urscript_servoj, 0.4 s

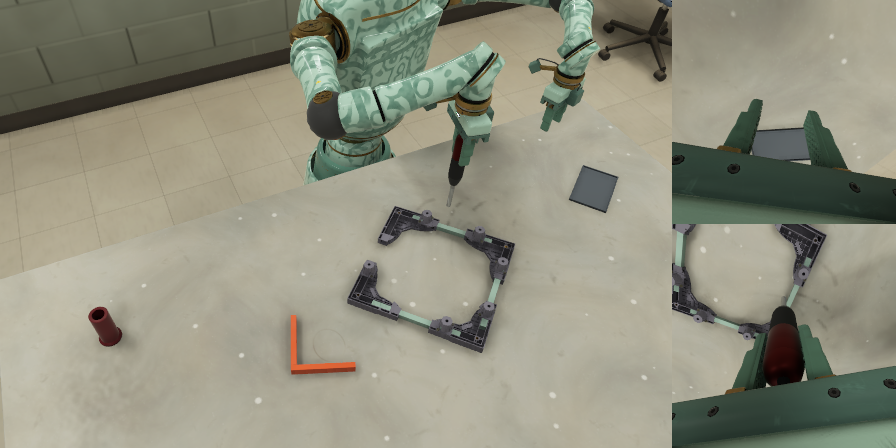R joints 110 40 -76 96 150 -138 51, 523 -200 280, 0 0 -100, -86 50 -1, 32. L joints 101 43 -87 101 126 -112 95, 522 201 150, -1 -1 -100, 0 100 -1, 46. Torso joints 238. Base. Camera 1013 -1005 1086, -49 45 -75, 67 74 0
servoj([1.9145, 0.6897, -1.3248, 1.6730, 2.6189, -2.4068, 0.8872]) # right
rq_move(182) # right
servoj([1.7561, 0.7443, -1.5189, 1.7641, 2.1982, -1.9508, 1.6562]) # left
rq_move(149) # left
set_torso([0.238])
set_base([0.000, 0.000, 0.0000])

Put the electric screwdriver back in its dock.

servoj([1.9159, 0.6896, -1.3240, 1.6749, 2.6195, -2.4058, 0.8888]) # right
rq_move(255) # right
servoj([1.7556, 0.7461, -1.5193, 1.7665, 2.1966, -1.9504, 1.6564]) # left
set_base([-0.027, -0.073, -0.1319])
